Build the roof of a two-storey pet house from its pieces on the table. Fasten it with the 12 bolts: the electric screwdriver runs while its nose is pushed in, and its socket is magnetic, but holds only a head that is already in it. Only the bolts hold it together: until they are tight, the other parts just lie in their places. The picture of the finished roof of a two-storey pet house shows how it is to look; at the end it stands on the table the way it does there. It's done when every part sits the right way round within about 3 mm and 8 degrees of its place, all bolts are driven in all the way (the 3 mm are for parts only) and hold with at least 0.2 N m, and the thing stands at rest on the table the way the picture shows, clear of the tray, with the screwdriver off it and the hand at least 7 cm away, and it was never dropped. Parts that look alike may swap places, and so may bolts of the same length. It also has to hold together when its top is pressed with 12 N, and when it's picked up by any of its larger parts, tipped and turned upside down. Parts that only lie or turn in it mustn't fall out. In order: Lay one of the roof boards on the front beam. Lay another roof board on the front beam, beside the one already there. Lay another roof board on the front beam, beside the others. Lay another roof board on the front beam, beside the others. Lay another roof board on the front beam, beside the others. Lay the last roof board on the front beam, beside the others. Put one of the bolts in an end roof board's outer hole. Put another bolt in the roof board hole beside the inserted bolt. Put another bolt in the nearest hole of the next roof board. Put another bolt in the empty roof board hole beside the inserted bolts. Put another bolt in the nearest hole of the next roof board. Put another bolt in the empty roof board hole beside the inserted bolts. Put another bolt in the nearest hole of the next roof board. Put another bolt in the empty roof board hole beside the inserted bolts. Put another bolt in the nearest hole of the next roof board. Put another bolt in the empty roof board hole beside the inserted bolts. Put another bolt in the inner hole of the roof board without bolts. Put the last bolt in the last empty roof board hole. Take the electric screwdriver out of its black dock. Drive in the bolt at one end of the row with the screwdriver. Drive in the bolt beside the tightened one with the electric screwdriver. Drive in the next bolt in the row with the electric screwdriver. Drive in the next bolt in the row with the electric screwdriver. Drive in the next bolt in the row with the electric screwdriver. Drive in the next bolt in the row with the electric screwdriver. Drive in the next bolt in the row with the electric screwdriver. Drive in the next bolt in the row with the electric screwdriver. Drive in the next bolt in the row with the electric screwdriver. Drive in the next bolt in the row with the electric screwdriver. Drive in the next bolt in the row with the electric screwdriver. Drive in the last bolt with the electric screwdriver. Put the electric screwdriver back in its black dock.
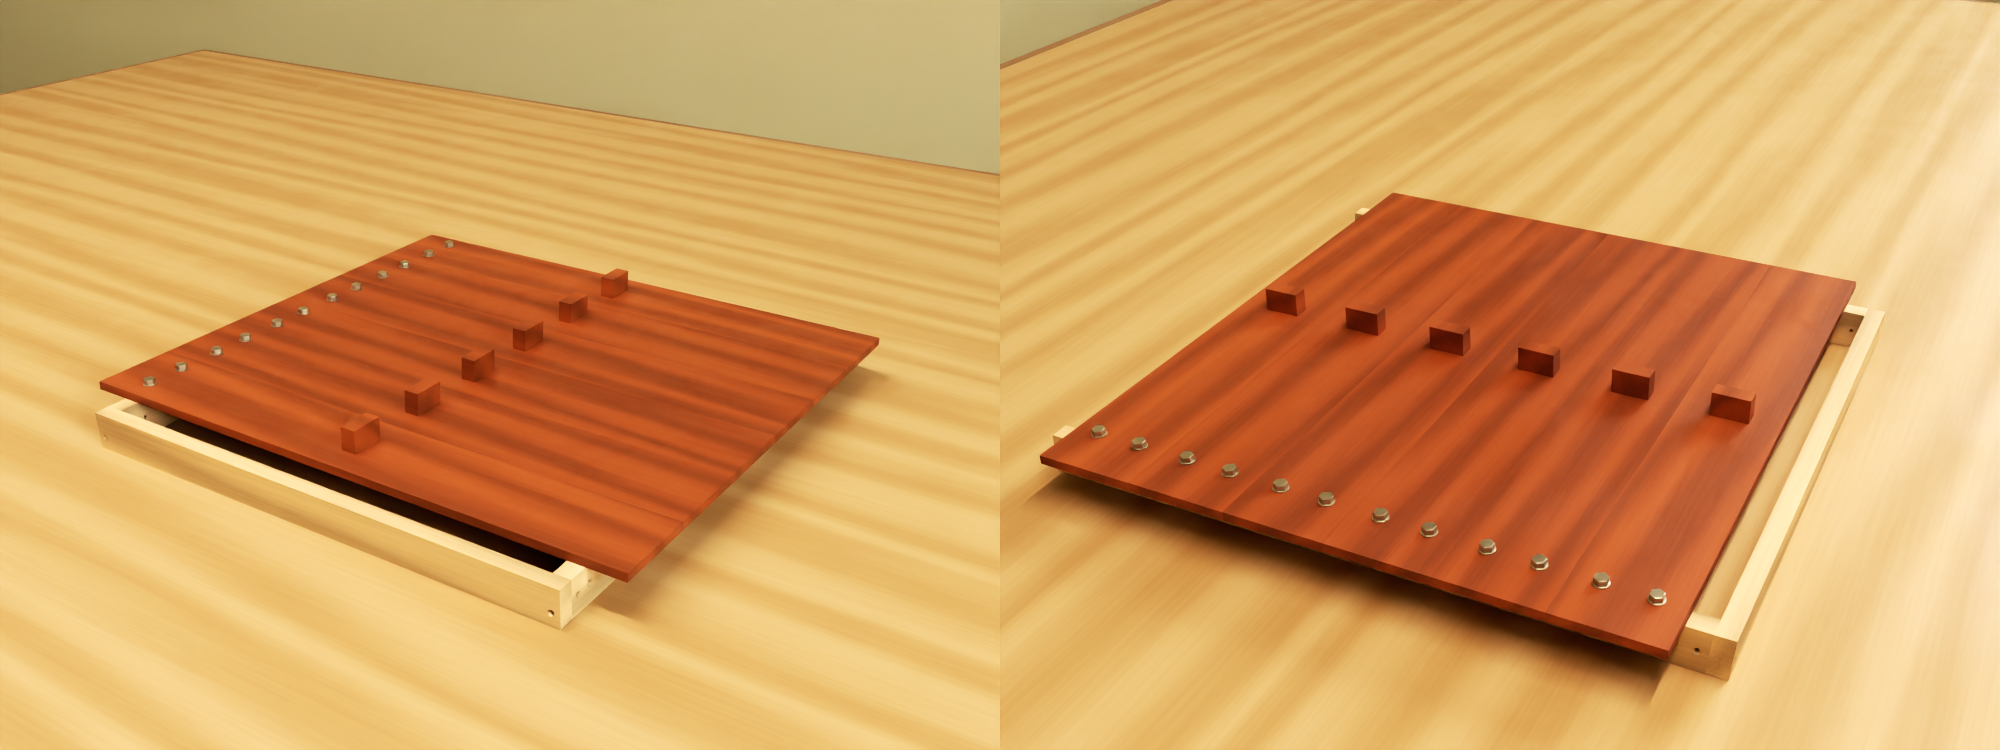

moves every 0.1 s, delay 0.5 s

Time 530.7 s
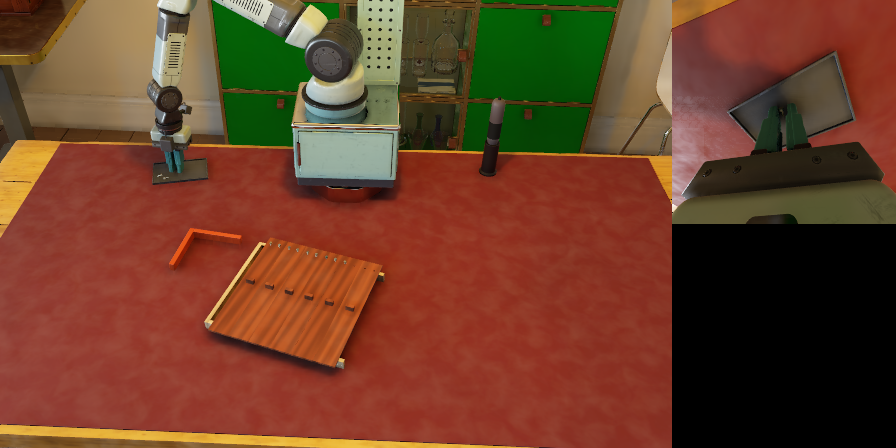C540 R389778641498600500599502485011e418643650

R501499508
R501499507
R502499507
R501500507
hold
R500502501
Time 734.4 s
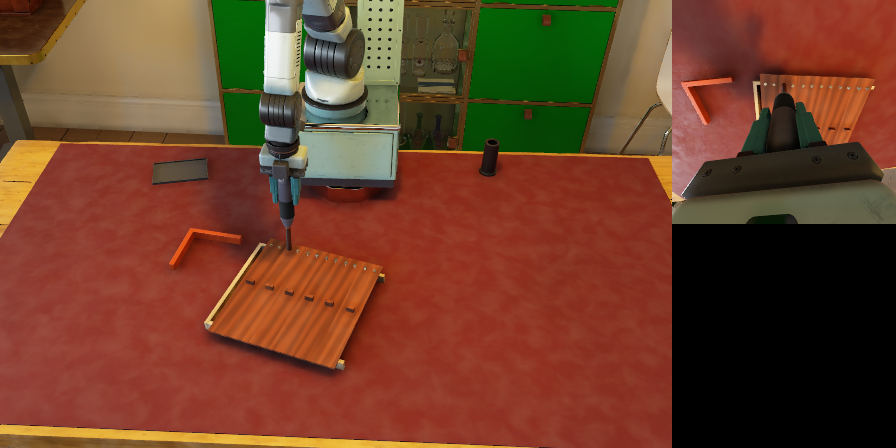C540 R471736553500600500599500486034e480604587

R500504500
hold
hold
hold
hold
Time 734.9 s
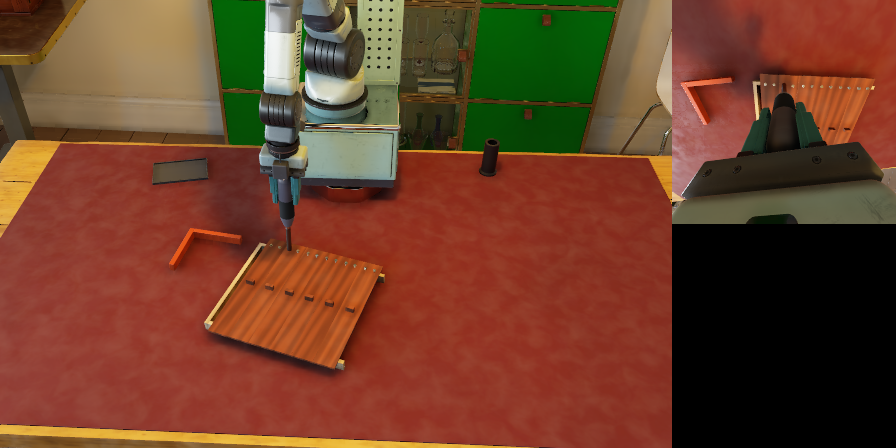C540 R471737553500600499599500486034e480604587

hold
hold
hold
hold
hold
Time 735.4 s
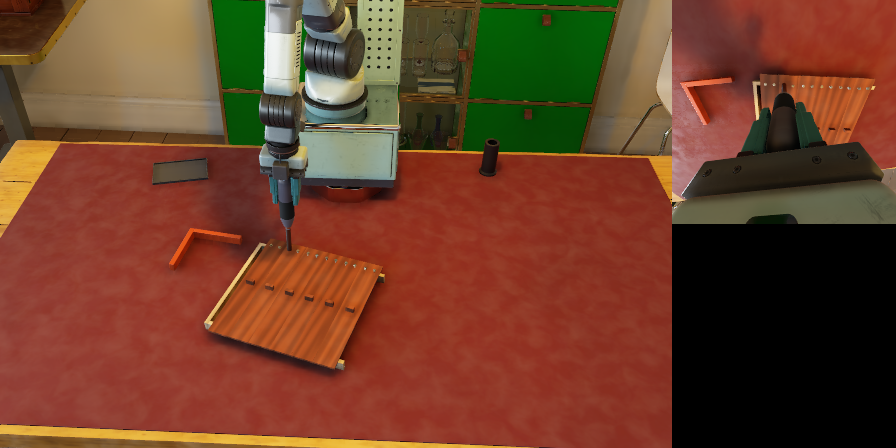C540 R471737553500600500599500486034e480604587

hold
hold
hold
hold
hold
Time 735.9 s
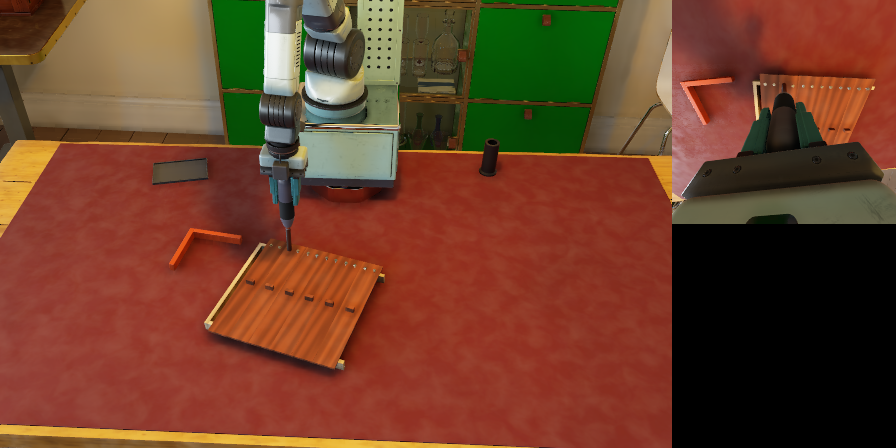C540 R471737553500600500599500486034e480604587

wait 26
R503502500501500503500
R507499499501500506500
R512499497501500510500
R515500495502500513500
R518502494502500515500
R519503495502500515500
R518504496501500514500
R516504496501499513500e541512492
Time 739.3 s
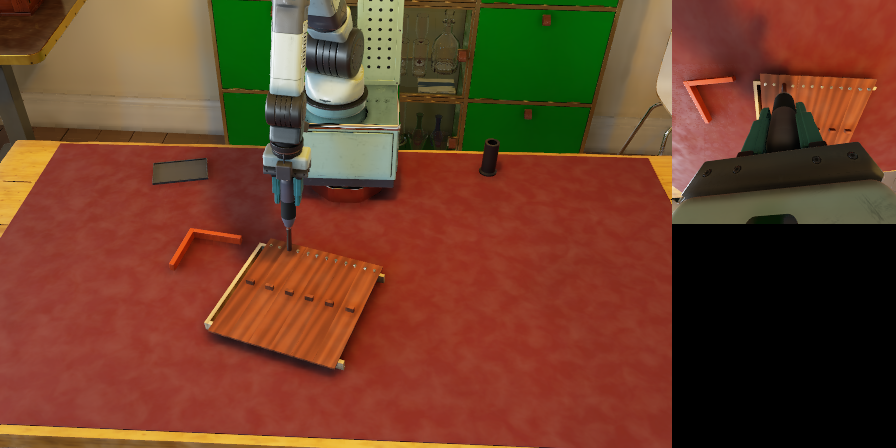C540 R473736553495600500599505486034e484604586

R512503497501499509500
R508501499500500505500
R503496500499500501500
R499492501499500497500
R494490502499500491500
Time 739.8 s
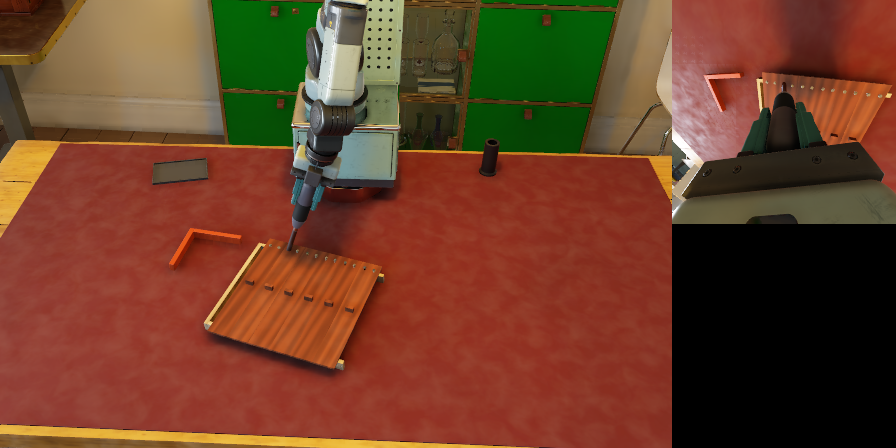C540 R482737551470595505594531486034e511607580

R490489503499500487500
R488490503498500484500
R488493502497500484500
R488496501497500485500
R488497500498500487500
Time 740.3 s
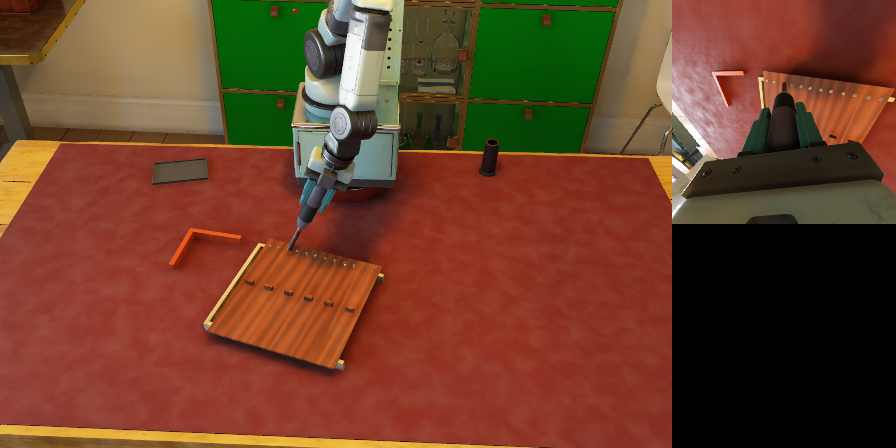C540 R485737550462592505591539487034e517608580

R491498499499500490500
R495498499499500494500
R497499500
hold
hold
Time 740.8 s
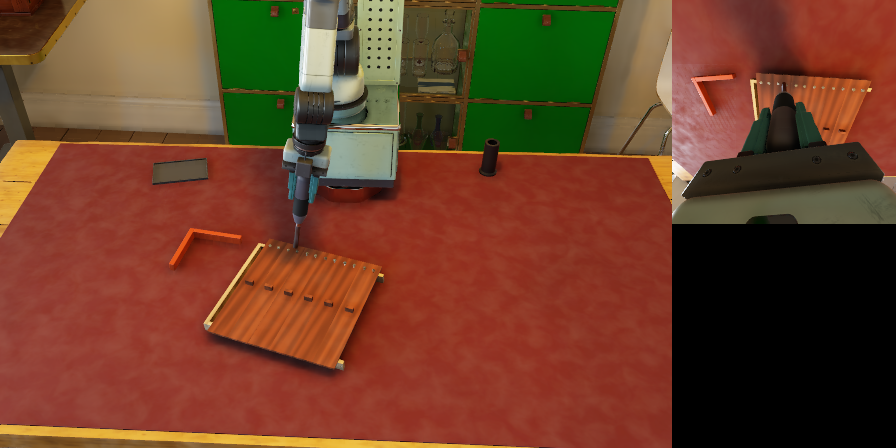C540 R479733552489599501598511486034e494602587

hold
hold
hold
hold
hold
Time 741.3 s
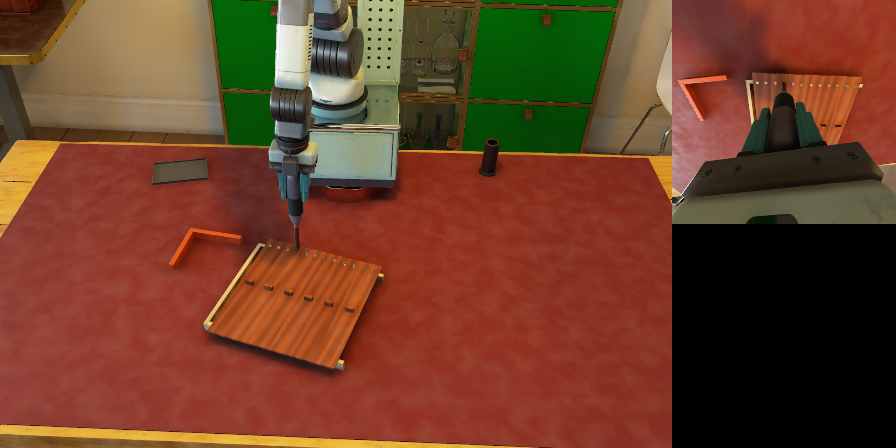C540 R476733551499600499599501486034e485602589

R500499500500500499500
hold
hold
hold
hold
hold
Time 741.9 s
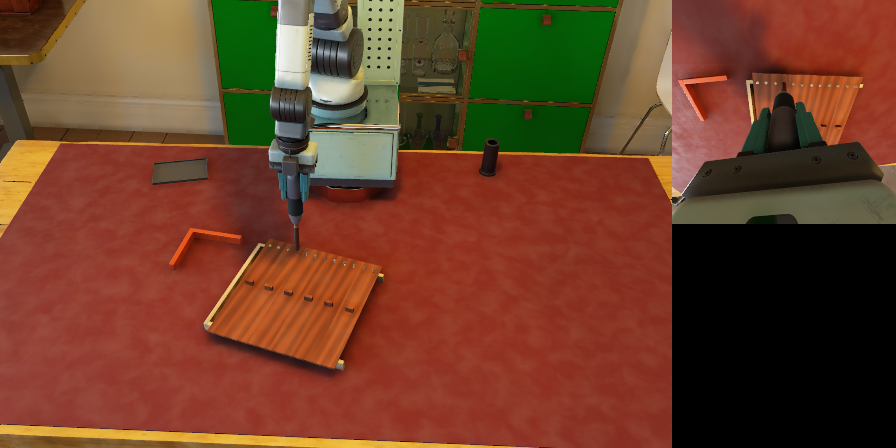C540 R476733551499600499599501486034e485602589

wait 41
R499499499
R498501498
R498502499
R499502499
R500503500
R500504500
R500504501
R500505500
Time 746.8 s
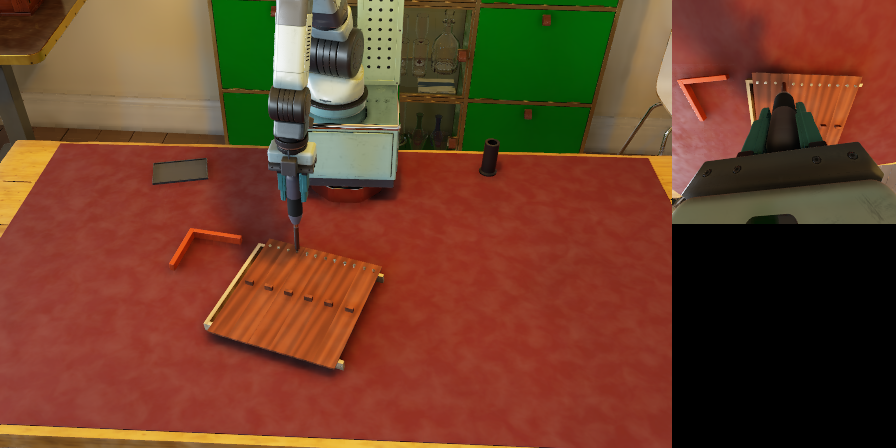C540 R476733551500600499599500486034e484602588

R500506500
R500506500
R500499500500500500500
hold
hold
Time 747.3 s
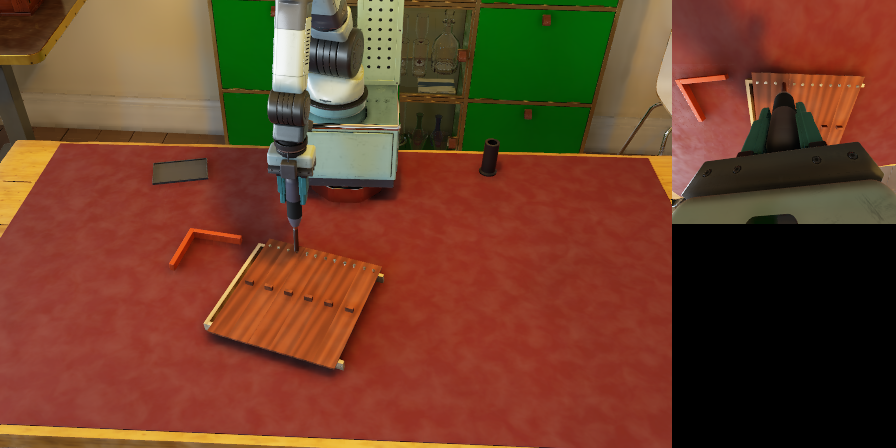C540 R475735551500600499599500486034e484603587

hold
hold
hold
hold
hold
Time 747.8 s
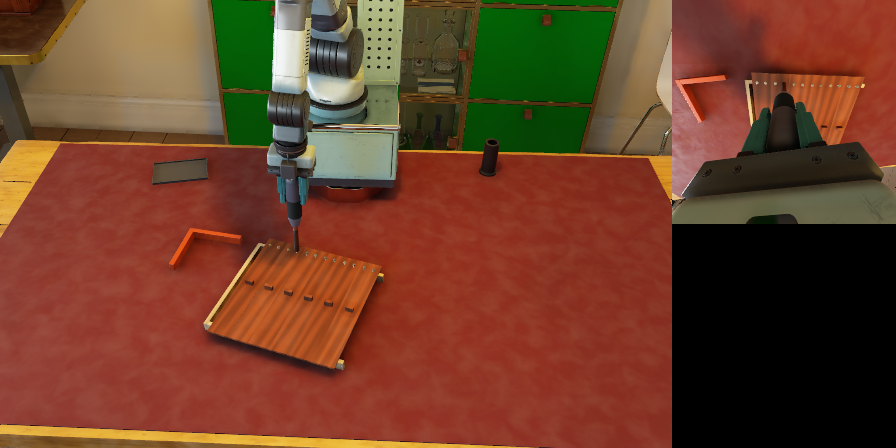C540 R475735551500600500599500486034e484603587

hold
hold
hold
hold
hold
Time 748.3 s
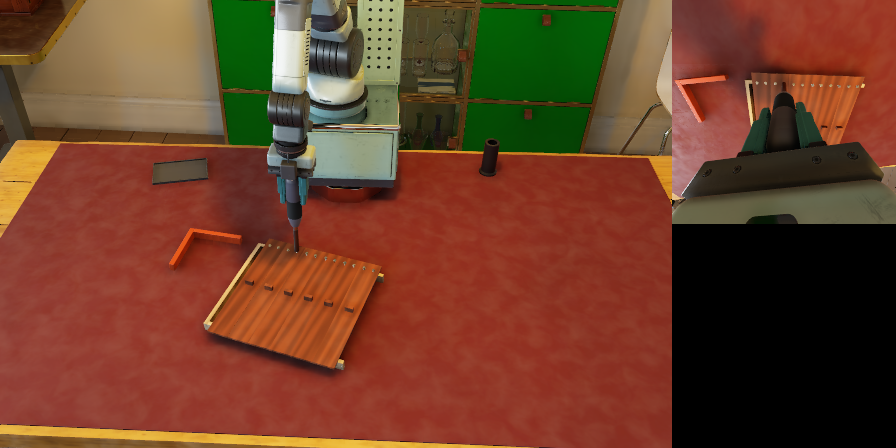C540 R475735551500600500599500486034e484603587

hold
hold
hold
hold
hold
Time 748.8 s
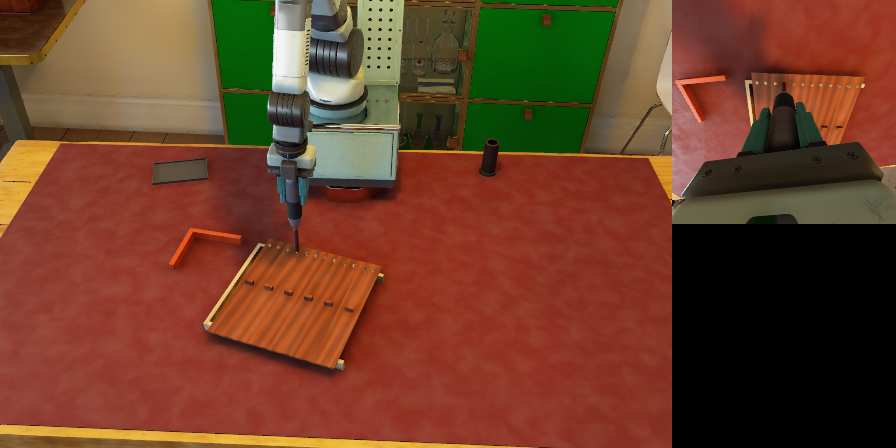C540 R475735551500600500599500486034e484603587

hold
hold
hold
hold
hold
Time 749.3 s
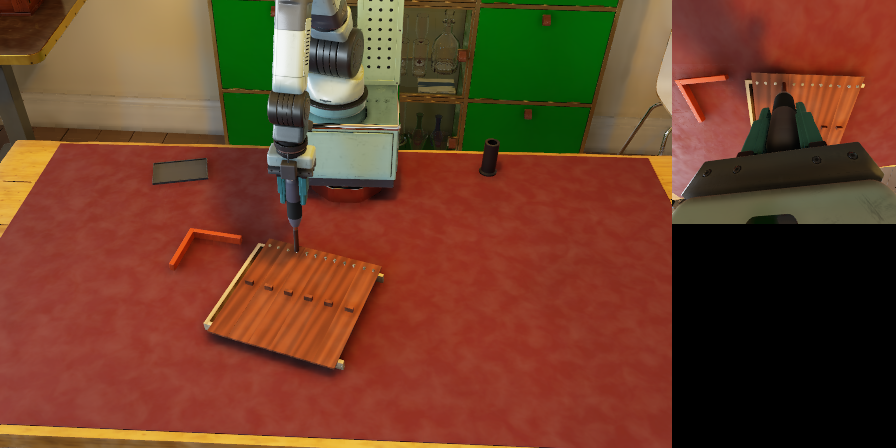C540 R475735551500600500599500486034e484603587

hold
hold
hold
hold
hold
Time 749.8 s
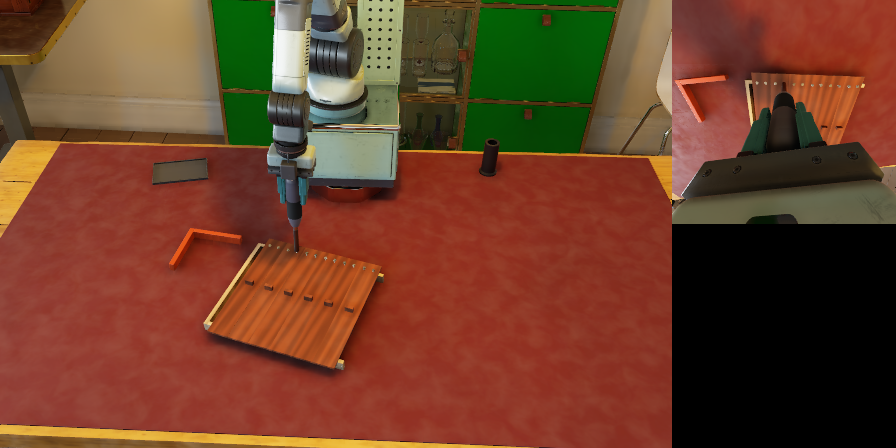C540 R475735551500600500599500486034e484603587

hold
hold
hold
hold
hold
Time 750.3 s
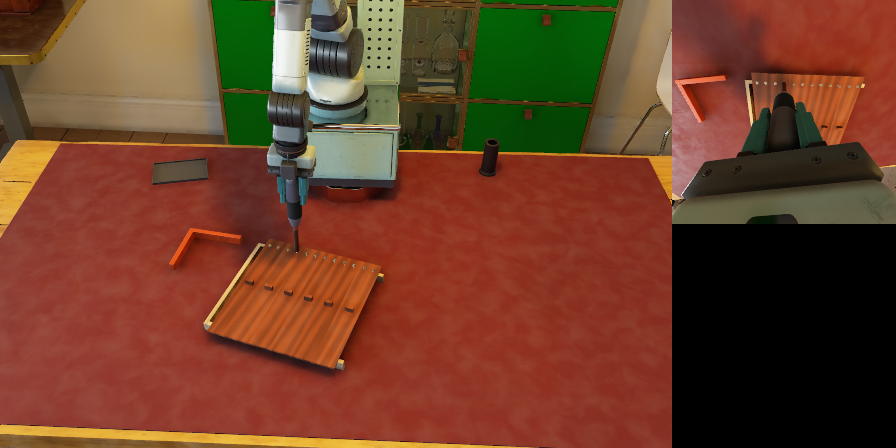C540 R475735551500600500599500486034e484603587

hold
hold
hold
hold
hold
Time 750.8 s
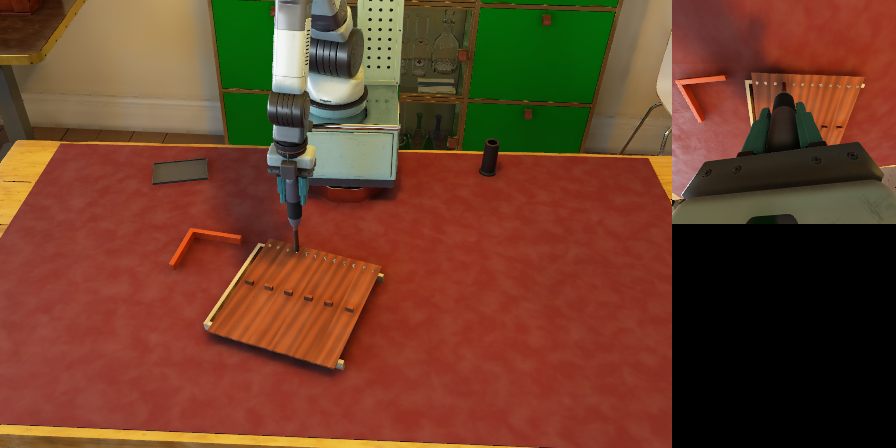C540 R475735551500600500599500486034e484603587

hold
hold
hold
hold
hold
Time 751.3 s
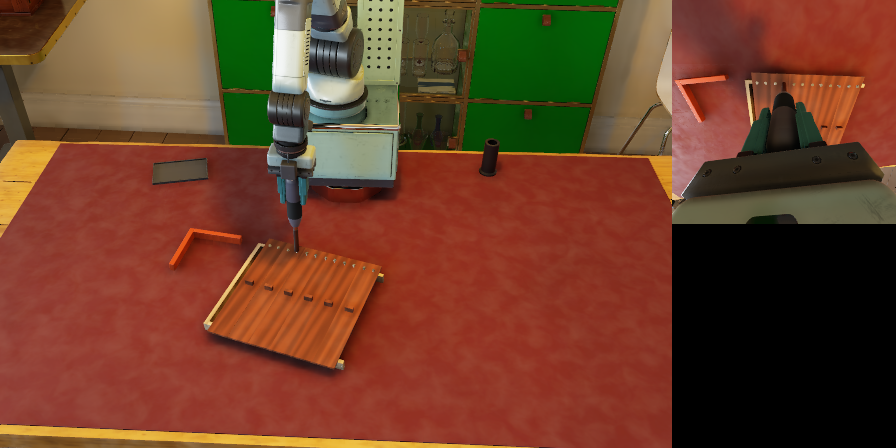C540 R475735551500600500599500486034e484603587

hold
hold
hold
hold
hold
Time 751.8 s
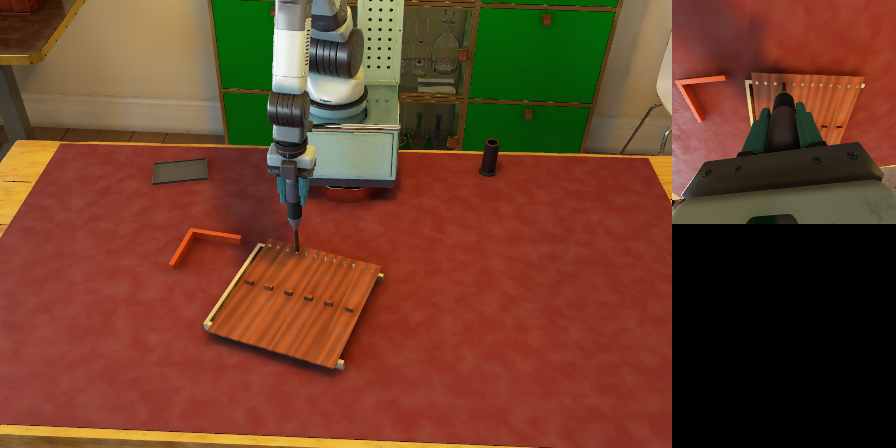C540 R475735551500600500599500486034e484603587

hold
hold
hold
hold
hold
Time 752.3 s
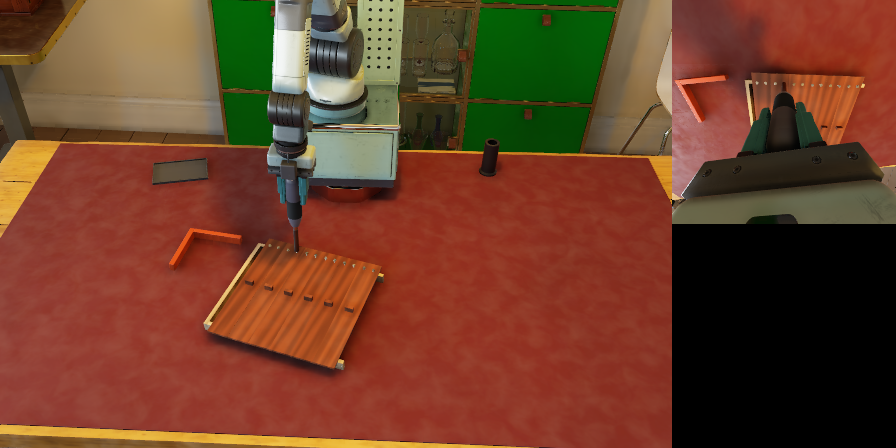C540 R475735551500600500599500486034e484603587

hold
hold
hold
hold
hold
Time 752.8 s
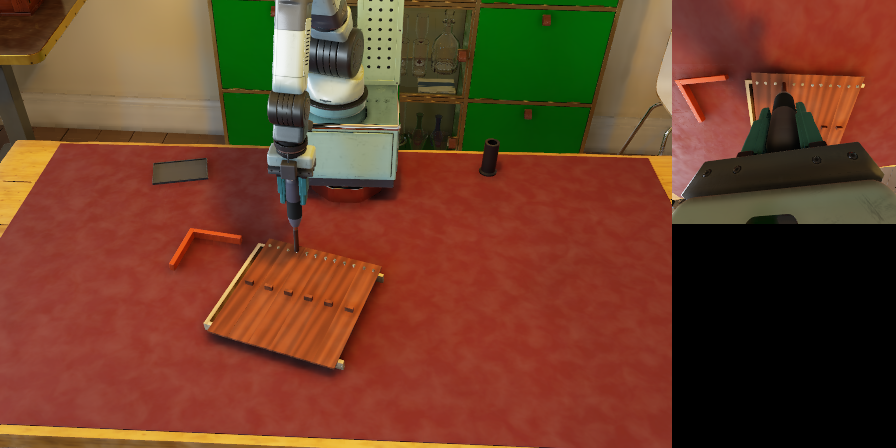C540 R475735551500600500599500486034e484603587

hold
hold
hold
hold
hold
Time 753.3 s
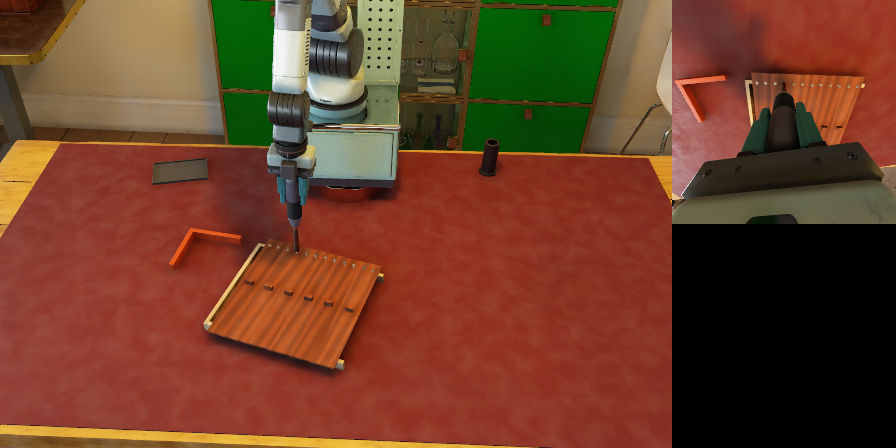C540 R475735551500600500599500486034e484603587

hold
hold
hold
hold
hold
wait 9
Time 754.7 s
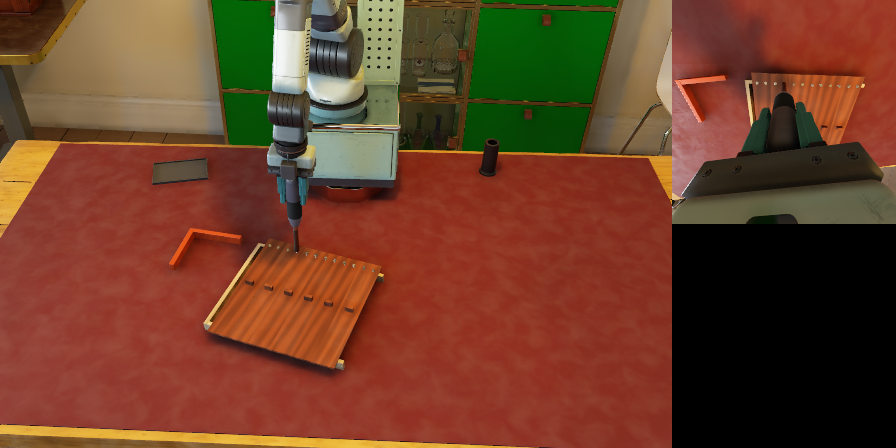C540 R475735551500600500599500486034e484603587

hold
hold
hold
hold
hold
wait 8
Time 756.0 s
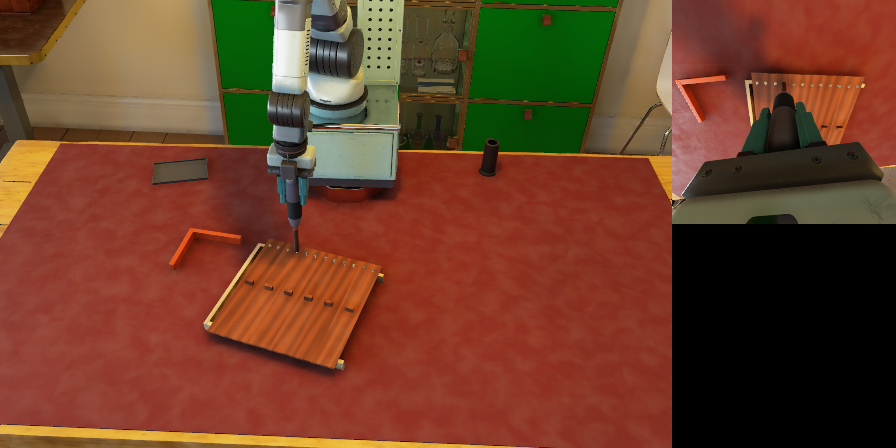C540 R475735551500600500599500486034e484603587

hold
hold
hold
hold
hold
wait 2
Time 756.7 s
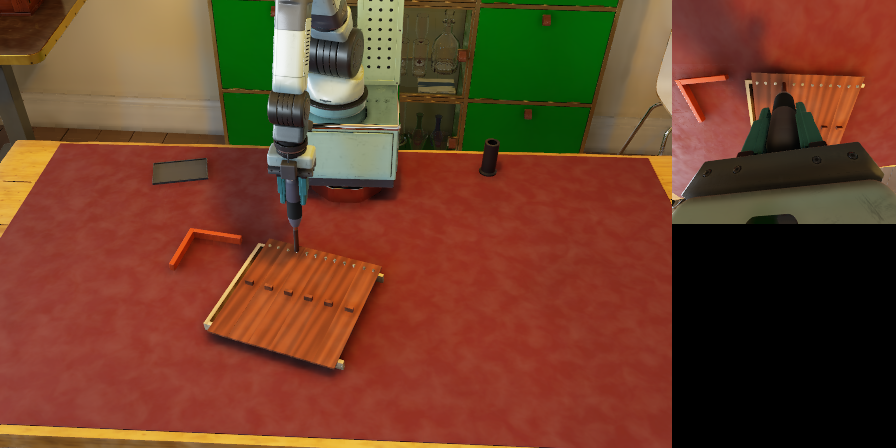C540 R475735551500600500599500486034e484603587

hold
hold
hold
hold
hold
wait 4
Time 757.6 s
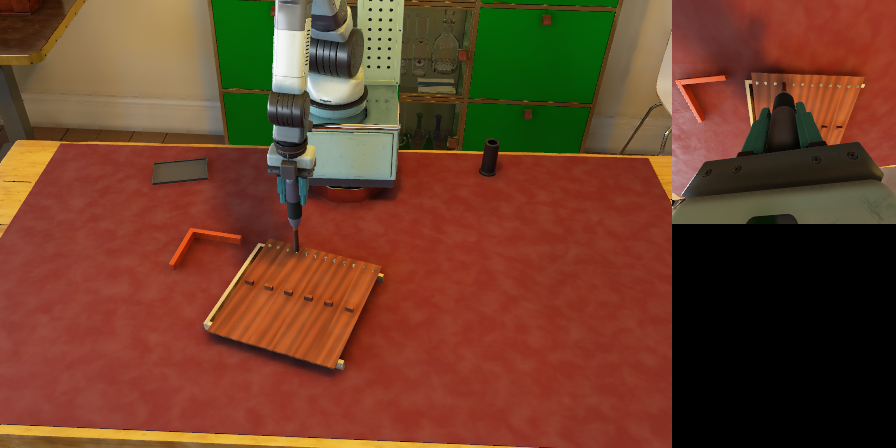C540 R475735551500600500599500486034e484603587

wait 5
R500502501
R500503501
R500503500
R501503500
hold
R500503501
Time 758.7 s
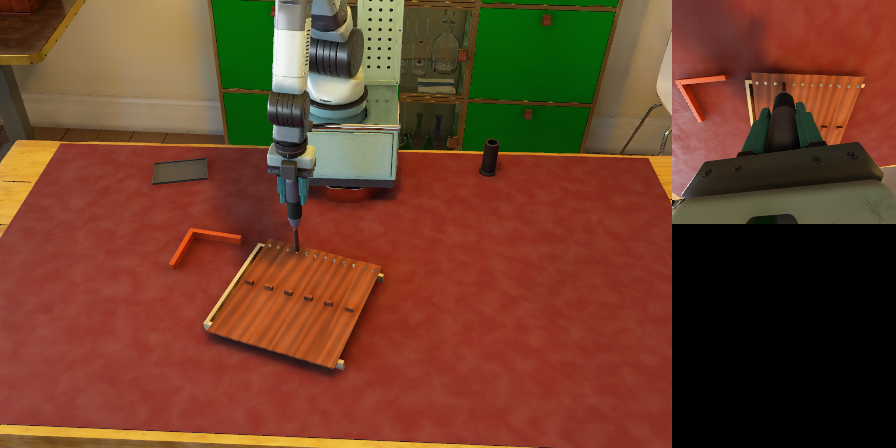C540 R475735551500600500599500486034e484603587

R500503501500500500500
hold
R500503500
hold
hold
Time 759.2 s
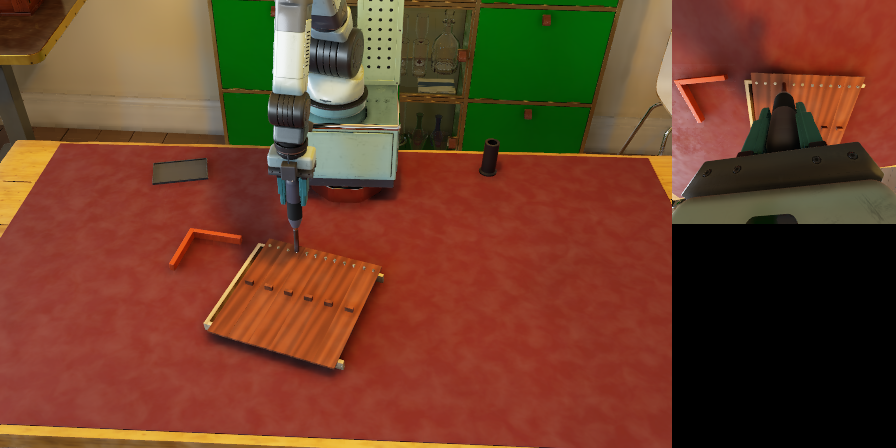C540 R476735551500600500599500486034e484604586

hold
hold
R500503501
hold
R500503500
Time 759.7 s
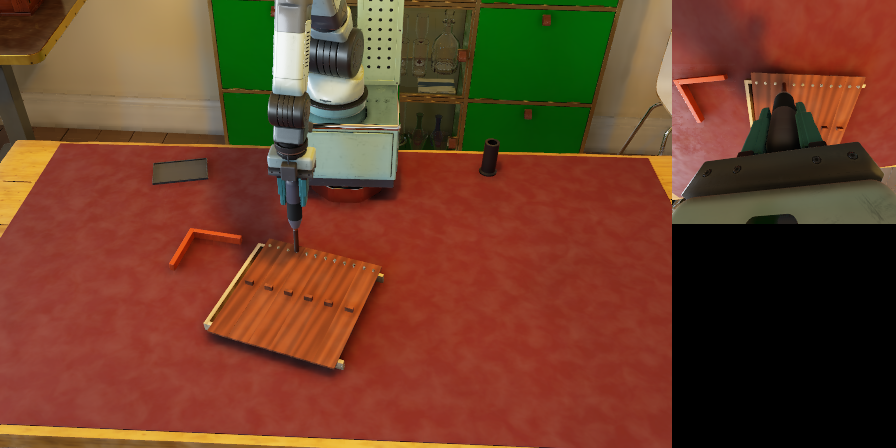C540 R475736551499600500599501486034e484604586

hold
hold
R500503500
hold
R500503500499501500500
